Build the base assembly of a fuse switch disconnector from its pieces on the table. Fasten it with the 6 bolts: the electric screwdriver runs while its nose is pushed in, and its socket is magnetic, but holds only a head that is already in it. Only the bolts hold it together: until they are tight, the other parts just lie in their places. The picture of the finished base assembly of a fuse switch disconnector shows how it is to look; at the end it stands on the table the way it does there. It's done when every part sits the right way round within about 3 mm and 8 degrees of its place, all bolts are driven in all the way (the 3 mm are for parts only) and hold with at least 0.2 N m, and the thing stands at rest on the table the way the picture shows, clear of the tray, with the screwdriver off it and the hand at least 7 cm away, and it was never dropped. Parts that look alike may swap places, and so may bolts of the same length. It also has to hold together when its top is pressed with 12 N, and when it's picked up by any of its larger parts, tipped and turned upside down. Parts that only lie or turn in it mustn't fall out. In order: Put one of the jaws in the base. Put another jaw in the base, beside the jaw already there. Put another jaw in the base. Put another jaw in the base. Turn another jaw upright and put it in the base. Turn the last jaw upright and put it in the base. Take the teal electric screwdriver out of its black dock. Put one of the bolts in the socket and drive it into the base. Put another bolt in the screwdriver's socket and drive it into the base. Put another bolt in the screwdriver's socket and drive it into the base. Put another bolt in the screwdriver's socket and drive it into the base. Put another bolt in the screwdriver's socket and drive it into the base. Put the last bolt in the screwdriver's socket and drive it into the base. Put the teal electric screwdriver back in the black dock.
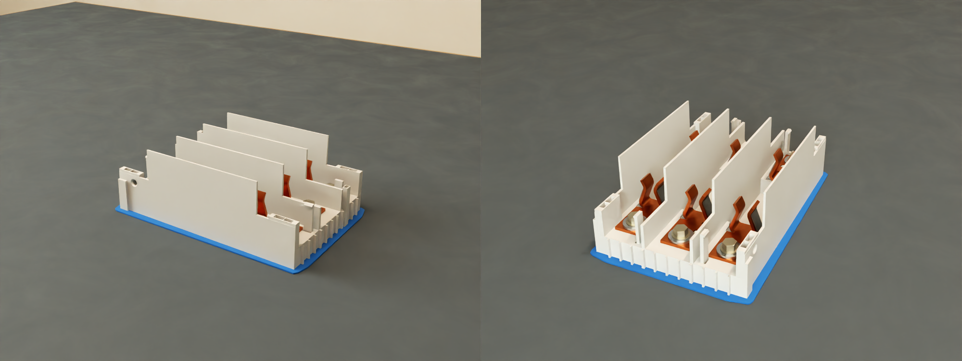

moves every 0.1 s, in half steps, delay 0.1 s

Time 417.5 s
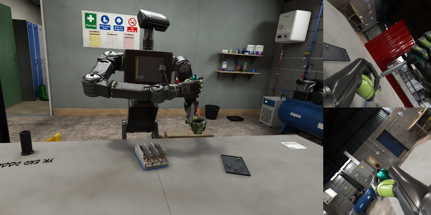C514 R544520471556491582581484443000t535564603i519538568m505537568r490532564l478531561e424530460 L536568456434488426426501567000t518460606i519446608m507455563r490457556l478458551e554578583

L499502506507500495500e428514501
L500500504
hold
hold
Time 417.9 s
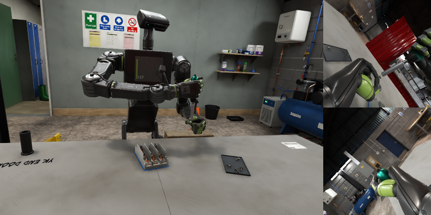C514 R544520471556490582581484443000t535564603i520538568m506537568r491532564l478531561e424530460 L536569456433492426426501567000t518460606i519446608m507455563r490457556l478458551e540581583

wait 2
L498498502
Ri502508487
hold
Rm500507486
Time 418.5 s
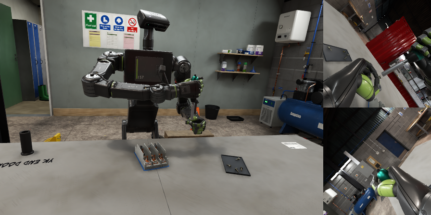C514 R544520471556491582581484443000t535564603i520538568m506537568r491532564l478531561e424530460 L536569456433492426426501567000t518460606i519446608m507455563r490457556l478458551e540581583

hold
hold
hold
hold
hold
Ri501508487
hold
Rm500508487
Rr499511489
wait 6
Rl499508487
hold
L498496502
L500492500
Rl500509488 L500490500e496500498
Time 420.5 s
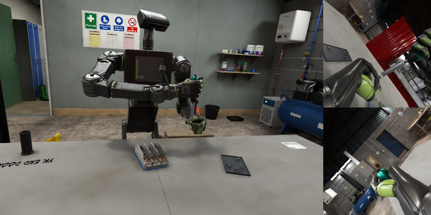C514 R544520471556491582581484443000t535564603i520538568m505537568r491532564l478530561e424530460 L536568456433492426426501567000t518460606i519446608m507455563r490457556l478458551e540581583

L500490502
L500492502e504500498
L500492500e502502498
L498492500
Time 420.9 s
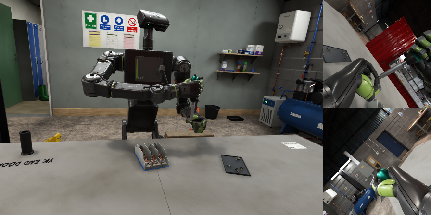C514 R544520471556491582581484443000t535564603i520538568m505537568r491532564l478530561e424530460 L536567456433492426426501567000t518460606i519446608m507455563r490457556l478458551e540581583

hold
Ri500508487l500509488
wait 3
Rm499508488 L498496502
Ri501508487 L498494502
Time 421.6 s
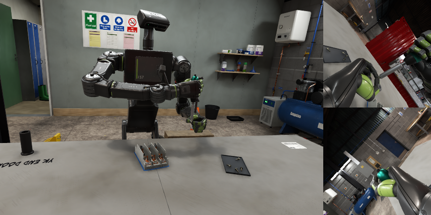C514 R544520471556491582581484443000t535564603i520538568m505537568r491532564l478530561e424530460 L536566456433492426426501567000t518460606i519446608m507455563r490457556l478458551e539581582

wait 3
Rm500508488
hold
Ri502508487
Rm501508487 Le510498501
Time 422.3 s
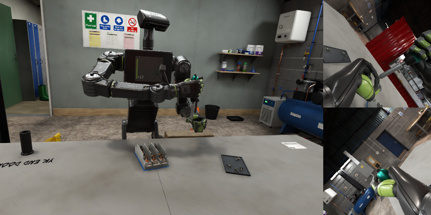C514 R544520471556491582581484443000t535564603i520538568m505537568r491532564l478530561e424529460 L536566456433492426426501567000t518460606i519446608m507455563r490457556l478458551e539581582

Rl501509489 L500496502
Le514498501
L500496502500502500500
L500498502500510498500
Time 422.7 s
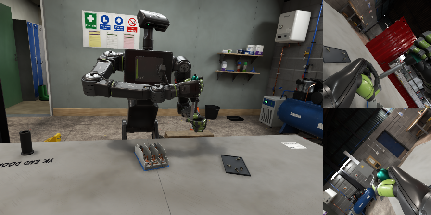C514 R544520471556491582581484443000t535564603i520538568m506537568r491532564l479531561e424529460 L536566456433492426426501567000t518460606i519446608m507455563r490457556l478458551e543580583

L498496500498520500500e633464490
L496496498500524500500
Ri501508487m500508487l500509488 L498500498502524500500e691402451
L500500500502522500500
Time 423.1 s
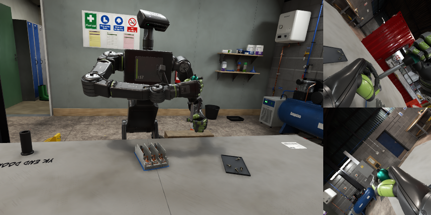C514 R544520471557491582580484443000t535564603i520538568m506537568r491532564l479531561e424529460 L536565456425492434434501575000t518460606i519446608m507455563r490457556l478458551e565574581

L502500502500524498500
L498500500500528498500
L500498500500532498500
Rl499509489 L502498500500534500500
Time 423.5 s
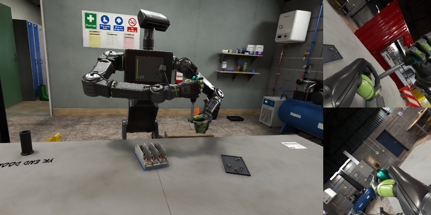C514 R544520471557491582581484443000t535564603i520538568m506537568r491532564l479531561e424529460 L536566456414492449449502586000t519460606i519447608m507455563r490457556l478458551e594552567

L500498500502536500500
L498498500502536498500
L498498500500534498500
L498498498500534500500
